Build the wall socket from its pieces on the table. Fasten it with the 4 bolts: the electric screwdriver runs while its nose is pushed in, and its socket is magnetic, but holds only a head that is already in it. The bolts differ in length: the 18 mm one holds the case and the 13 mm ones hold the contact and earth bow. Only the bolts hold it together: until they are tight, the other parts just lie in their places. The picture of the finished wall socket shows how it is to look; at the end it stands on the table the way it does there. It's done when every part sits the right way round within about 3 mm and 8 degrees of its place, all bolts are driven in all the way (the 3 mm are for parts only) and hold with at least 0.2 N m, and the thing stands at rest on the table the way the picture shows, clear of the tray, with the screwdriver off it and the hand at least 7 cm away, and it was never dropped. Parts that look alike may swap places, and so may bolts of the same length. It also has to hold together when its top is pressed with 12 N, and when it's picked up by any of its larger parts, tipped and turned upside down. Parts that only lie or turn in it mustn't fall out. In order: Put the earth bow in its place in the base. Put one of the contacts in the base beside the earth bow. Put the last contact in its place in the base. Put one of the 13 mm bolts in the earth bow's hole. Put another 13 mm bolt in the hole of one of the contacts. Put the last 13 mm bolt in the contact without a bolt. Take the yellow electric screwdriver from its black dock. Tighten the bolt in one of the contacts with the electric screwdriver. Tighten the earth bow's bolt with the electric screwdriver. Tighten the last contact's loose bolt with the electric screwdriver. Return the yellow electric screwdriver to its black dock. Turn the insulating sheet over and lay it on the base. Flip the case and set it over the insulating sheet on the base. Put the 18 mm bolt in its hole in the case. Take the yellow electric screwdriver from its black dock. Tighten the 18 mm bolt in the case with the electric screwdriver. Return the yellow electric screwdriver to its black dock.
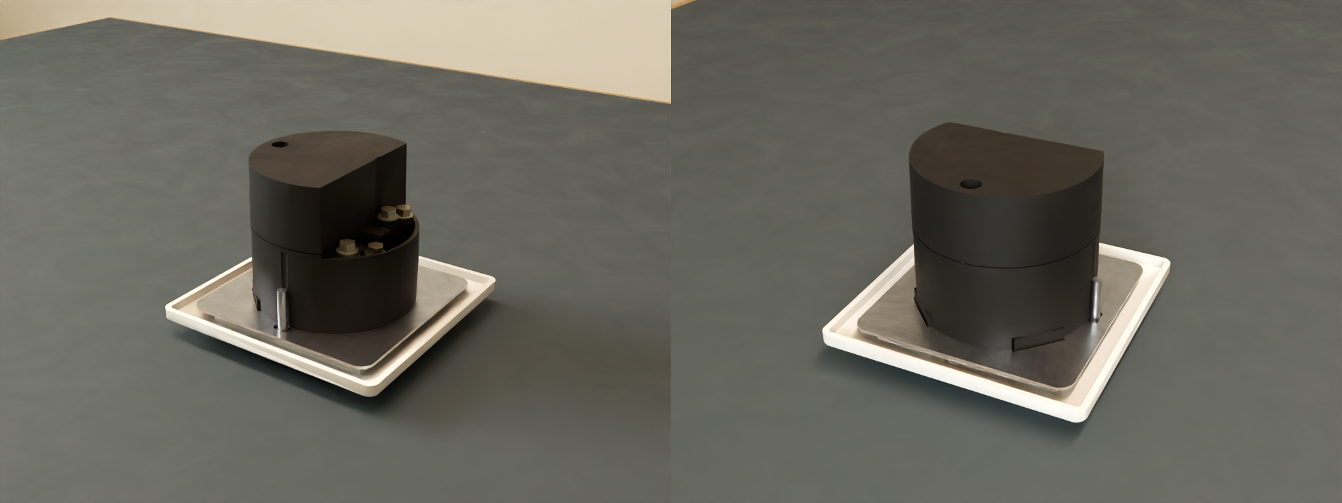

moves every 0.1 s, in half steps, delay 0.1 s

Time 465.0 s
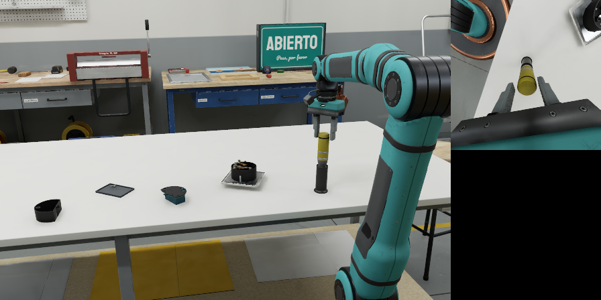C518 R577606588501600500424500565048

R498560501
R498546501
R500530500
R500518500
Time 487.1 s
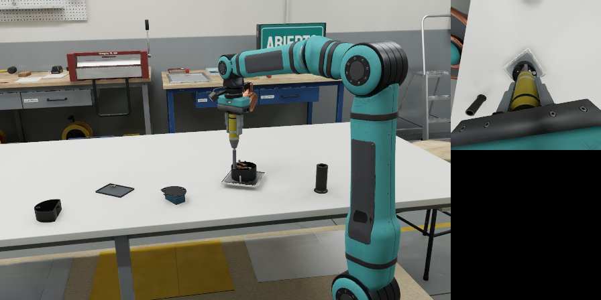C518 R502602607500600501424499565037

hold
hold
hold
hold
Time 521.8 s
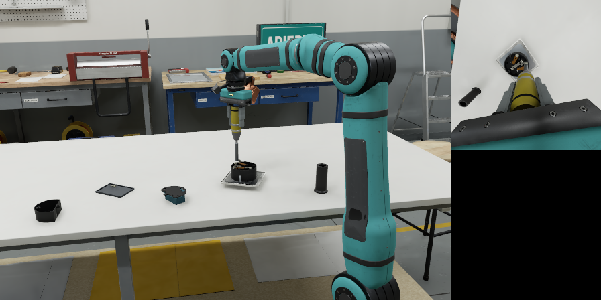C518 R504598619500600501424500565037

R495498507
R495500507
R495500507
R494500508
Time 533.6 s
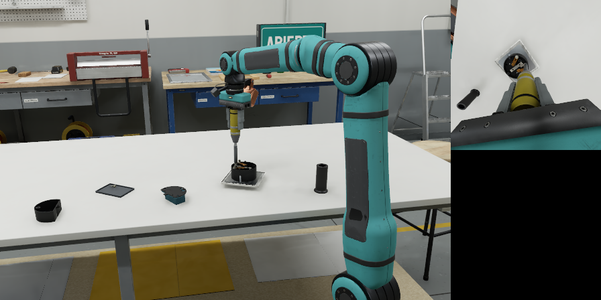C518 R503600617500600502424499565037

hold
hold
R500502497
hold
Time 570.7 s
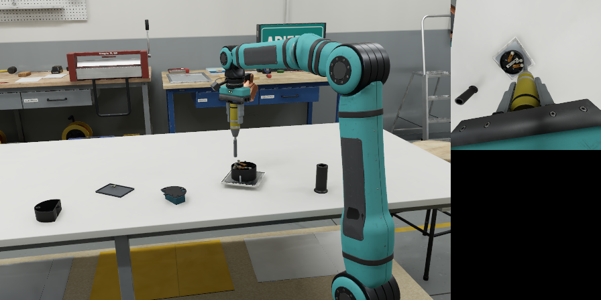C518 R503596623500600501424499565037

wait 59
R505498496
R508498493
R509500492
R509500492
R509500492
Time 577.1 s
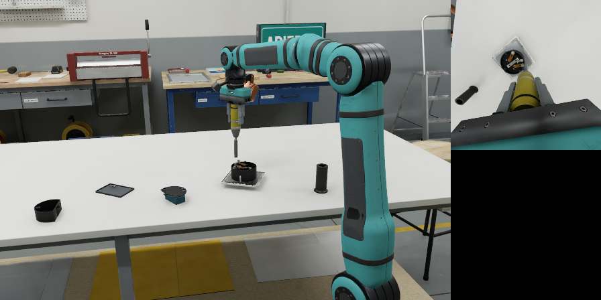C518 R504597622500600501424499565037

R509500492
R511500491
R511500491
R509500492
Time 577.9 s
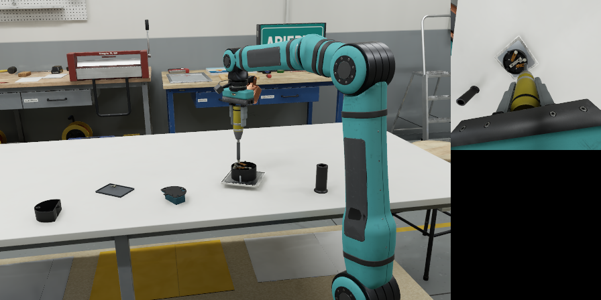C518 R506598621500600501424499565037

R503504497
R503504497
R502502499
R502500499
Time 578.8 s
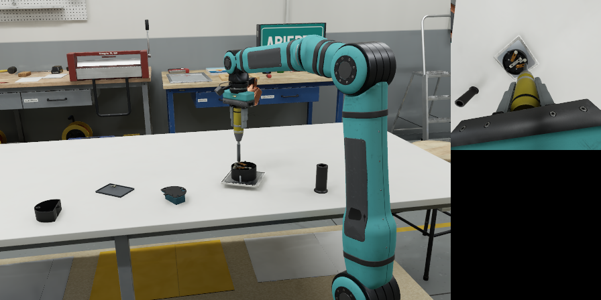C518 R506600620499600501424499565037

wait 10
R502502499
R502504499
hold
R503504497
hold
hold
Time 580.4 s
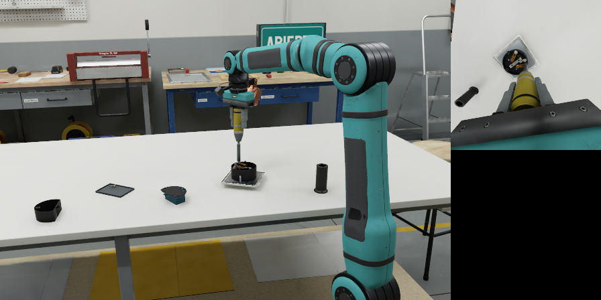C518 R506600620500600501424499565037

hold
R503504500
hold
R500504500
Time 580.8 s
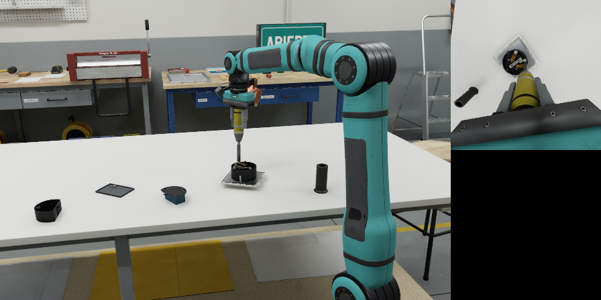C518 R506600620499600501424499565037

hold
R500502497
R503502497
hold
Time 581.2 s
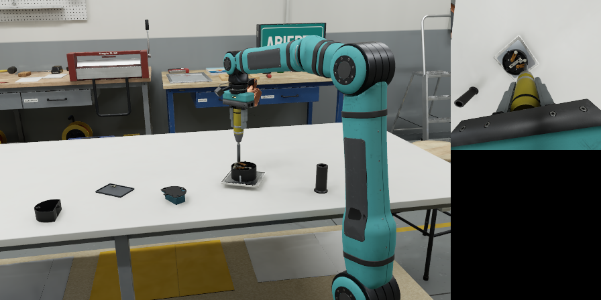C518 R506601621500600501424499565037

R503502497
hold
R502504499
hold
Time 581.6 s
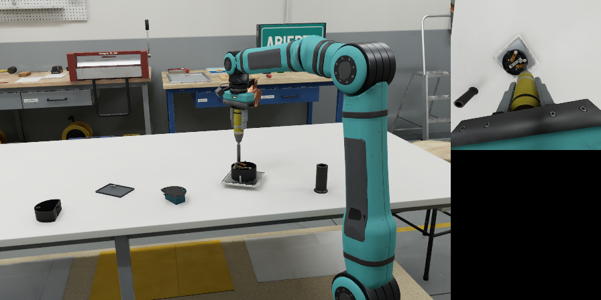C518 R506601620499600501424499565037

hold
hold
R502502499
hold
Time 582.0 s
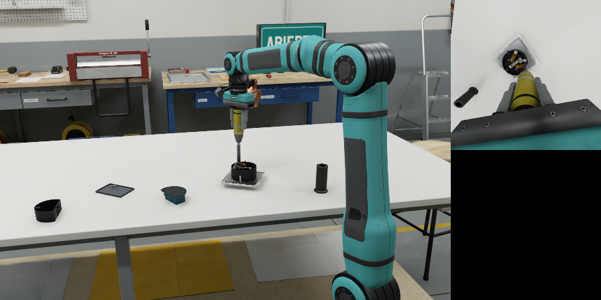C518 R506601621499600501424499565037

hold
R503502500
hold
R503504500
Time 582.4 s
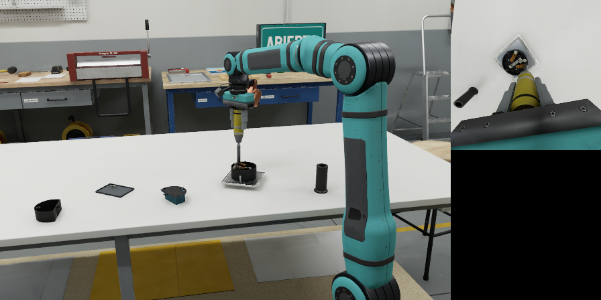C518 R506601621499600501424499565037

R503504497
hold
hold
hold
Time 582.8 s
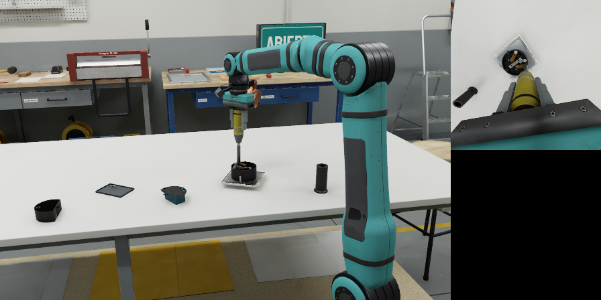C518 R506602621499600501424499565037

hold
R502504499
hold
R503504497
R503504497
hold
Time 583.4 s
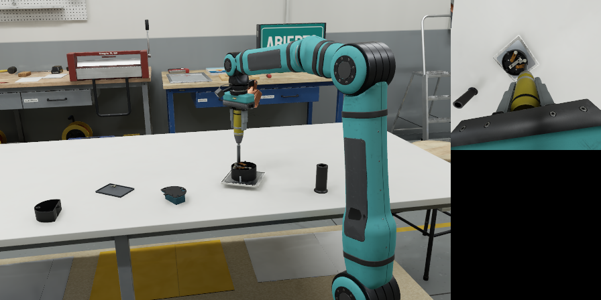C518 R506602621499600501424499565037

hold
R502504499
R500506497
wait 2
R502506499
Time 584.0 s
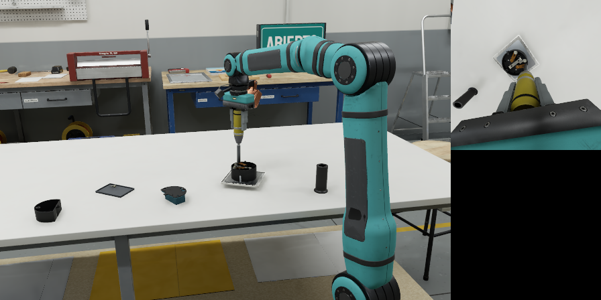C518 R506602620500600501424499565037

hold
hold
R503506500
hold
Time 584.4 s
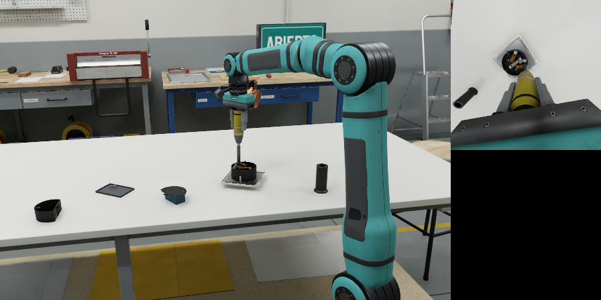C518 R506602621500600501424499565037

hold
hold
hold
hold
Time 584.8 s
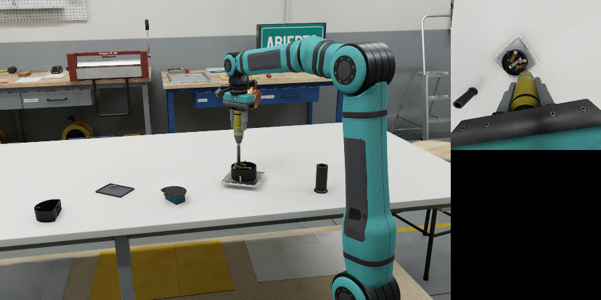C518 R506602621499600501424499565037

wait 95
R503504497
R503500497
R503494497
R506486495
R524480488
R546476477
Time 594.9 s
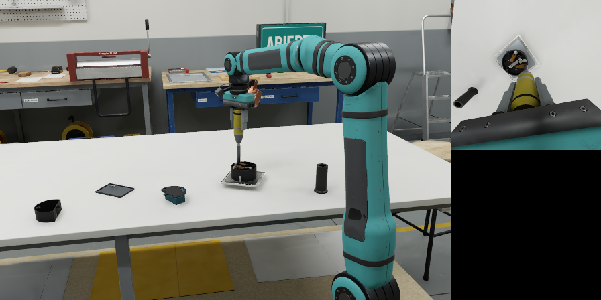C518 R506601621499600501424499565037

R582466461
R612458446
R625462440
R623468444
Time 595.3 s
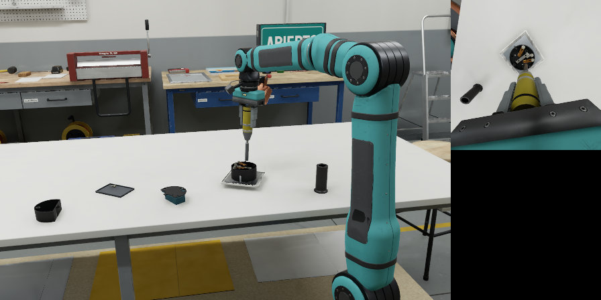C518 R517597616498600502424497565037

R625466443
R622464443
R622460443
R622460443
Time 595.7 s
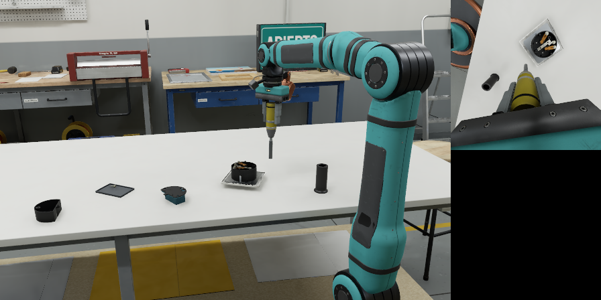C518 R537592607499600501424499565037

R625460443
R628464443
R623468444
R613472448
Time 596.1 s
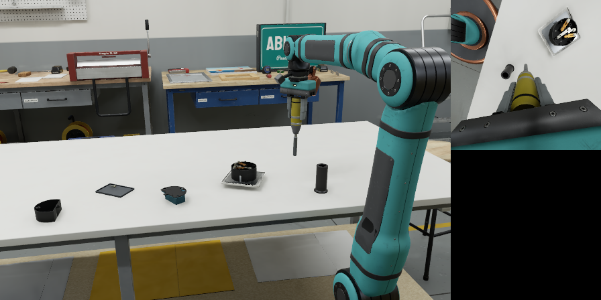C518 R558587597499600501424499565037

R590490457
R565510471
R538536486
R518554493
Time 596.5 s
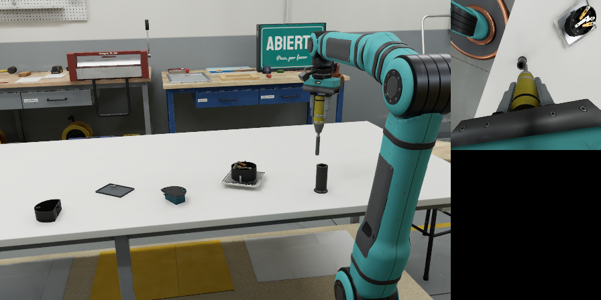C518 R575586590499600501424499565037

R507568496
R502576496
R500584494
R499590496
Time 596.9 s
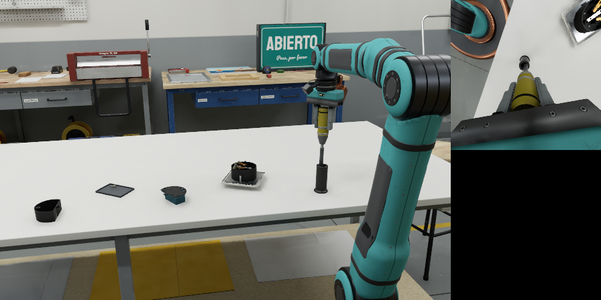C518 R576596590500600500424500565037

R499582496
R502566496
R505546496
R505532496
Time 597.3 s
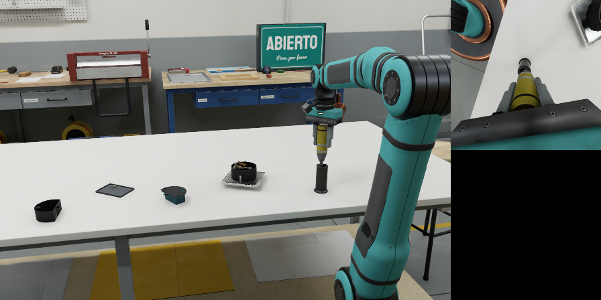C518 R576611589500600501424499565037

R503518497
R503510497
R502504499
hold
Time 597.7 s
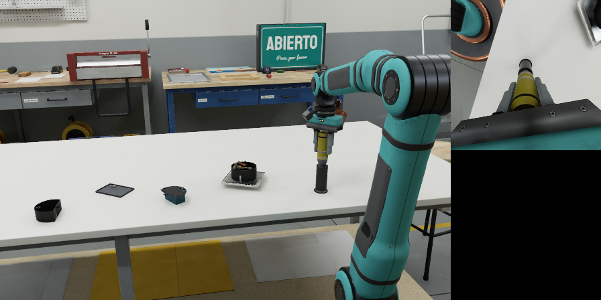C518 R577615589500600500424500565037

hold
hold
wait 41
R500500500503500500520
hold
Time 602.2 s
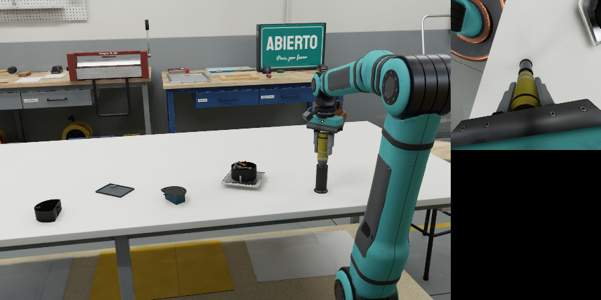C518 R577616589500600500424500565038

hold
hold
R500496497
R500486497
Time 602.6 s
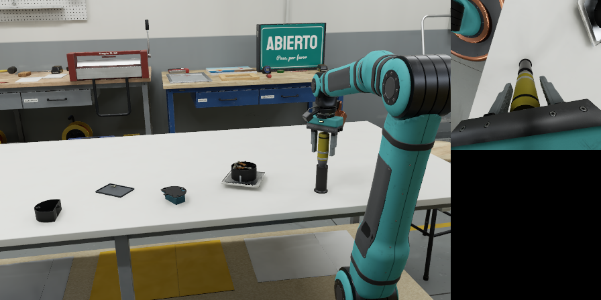C518 R577616589500600501424499565057

R499474498
R499448498
R499424496
R497402490499498498500
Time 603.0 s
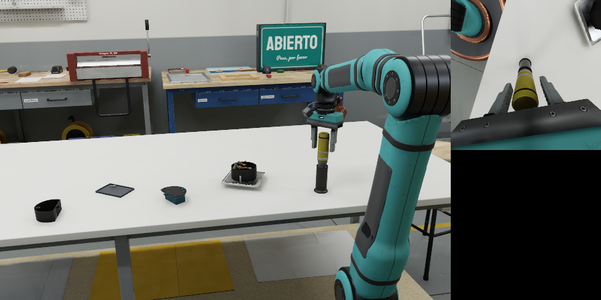C518 R577611589500600501424499565057

R490394482497496500538
R471400467497490503500
R451410448494482505500
R427428433491474508500
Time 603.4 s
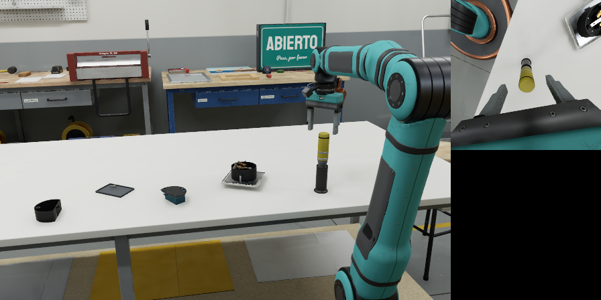C518 R573593584499600500421499561095

R411444428488468507500
R392468432486464508500
R378488441484460508500
R370508450483460510500
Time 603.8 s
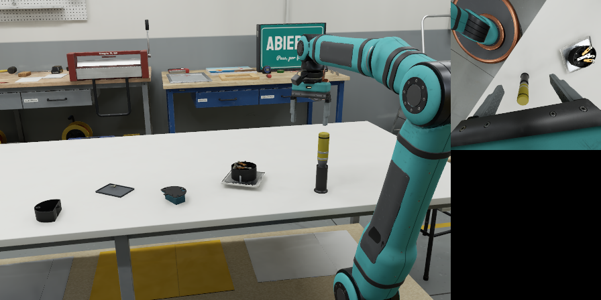C518 R559586574497600493412500547095

R368522459482458509500
R368532465482458508500
R367536471481458507500
R367538480481458506500
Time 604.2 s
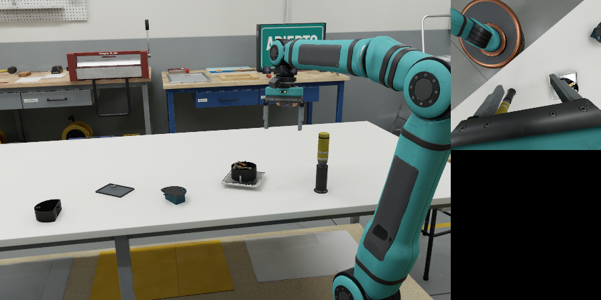C518 R537589568496598483403500524095

R370540486480458504500
R369540488482458503500
R368542486482458502500
R367542484482460501500
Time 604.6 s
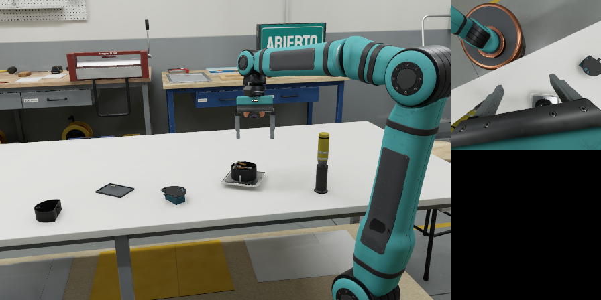C518 R514596566500596472400500500095

R370544482480460499500
R371546482480460498500
R373546485482460499500
R373550490482460498500
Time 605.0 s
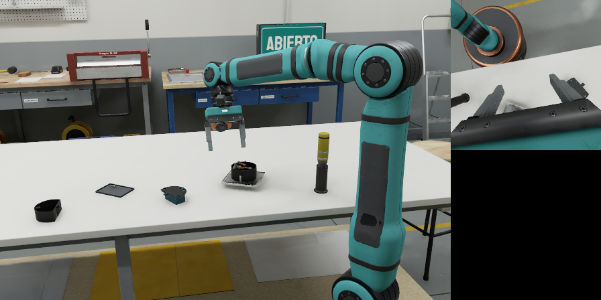C518 R493603563510592463403500476095

R375556495485460496500
R383564503485462495500
R391572512485466494500
R405580523487470494500
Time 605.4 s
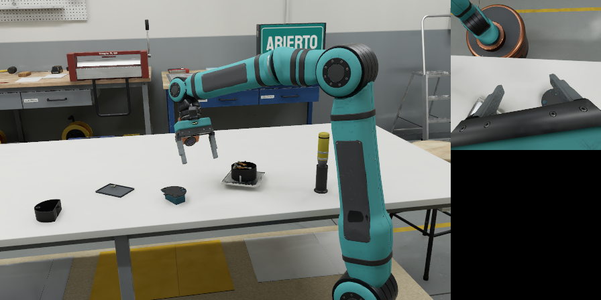C518 R472613563521588458411500454095

R411588534489472494500
R421592542491474495500
R432590542492478497500
R448574534494484498500
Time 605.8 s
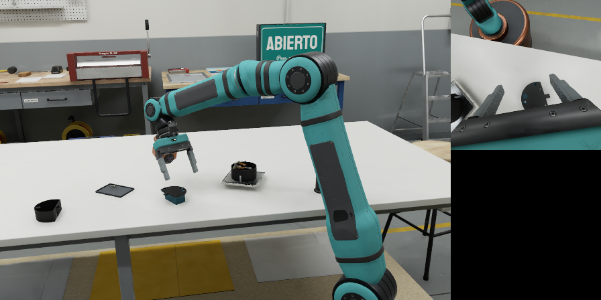C518 R456628569532584457420500440095

R466556524496490499500
R483530515498494499500
hold
R499502502
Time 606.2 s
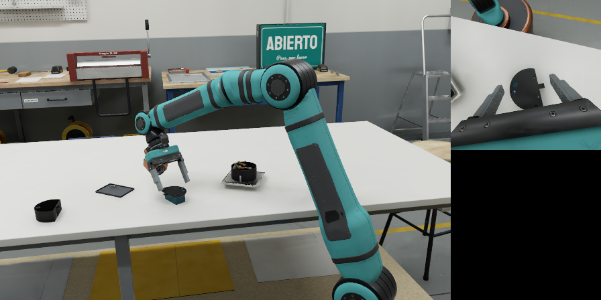C518 R450637573536583457424499435095

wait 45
R503500500
R503504500
R504512501
R505520504
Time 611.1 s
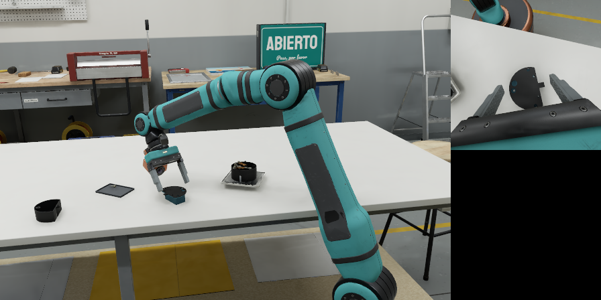C518 R450638573536583457424499435095

R505526504500500500503
R503528503
R502522501500500500495
R500514500
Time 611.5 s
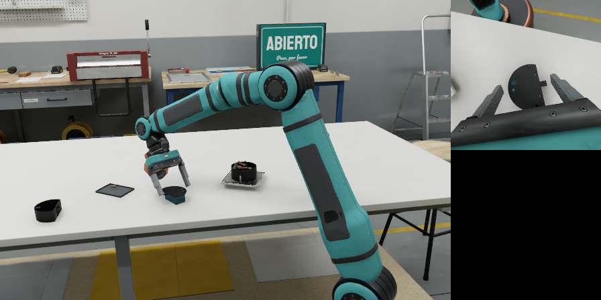C518 R451642574536583457424499435098

R500506500
hold
hold
R501498498500500500496
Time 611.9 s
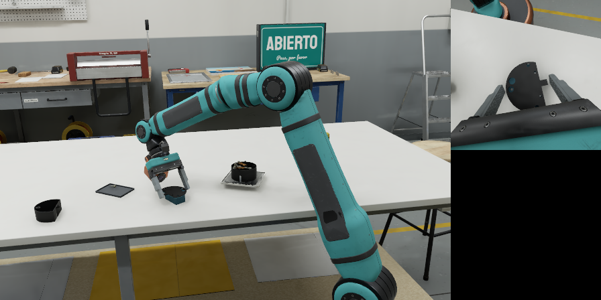C518 R451644574536583457424499435092

hold
R501498498500500500460
R501496498500500500460
R501496498500500500490
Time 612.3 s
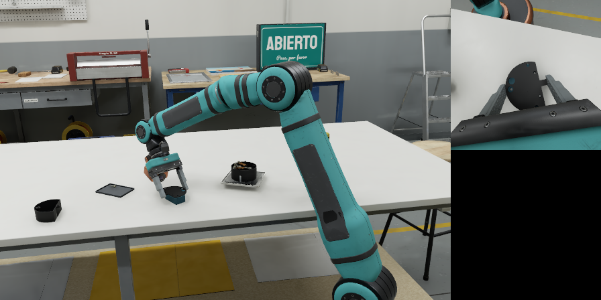C518 R450645574536583457424500435080

R501496498500500500490
R503494500502500501490
R503488500
R503476500
R504464498
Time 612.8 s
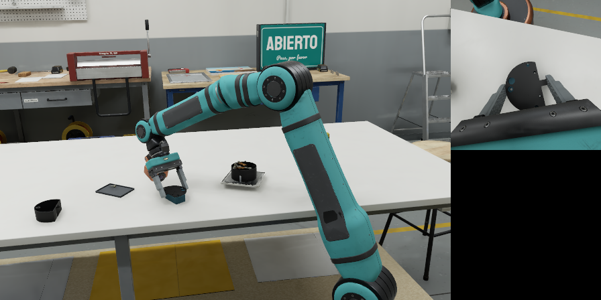C518 R451643574536583457424500435080

R504458498
R504462498
R503472497
R501484498
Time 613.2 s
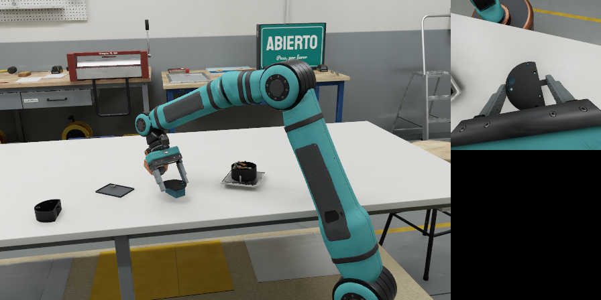C518 R451638574536583458424500435080

hold
hold
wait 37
R500494497502502501500
R501492496506508505500
